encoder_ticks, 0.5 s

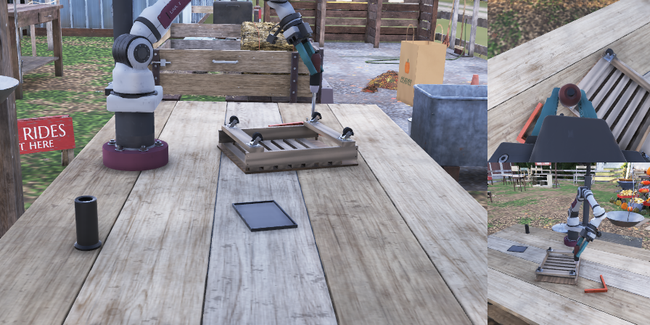R joints -41 43 68 -60 77 70, 491 243 217, 46 -34 -82, -59 -81 0, 29. Camera 271 -1607 475, 1 96 -28, 100 0 2
1584,2537,2822,1367,2921,2845,29

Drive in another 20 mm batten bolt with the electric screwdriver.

1584,2542,2829,1368,2909,2856,0
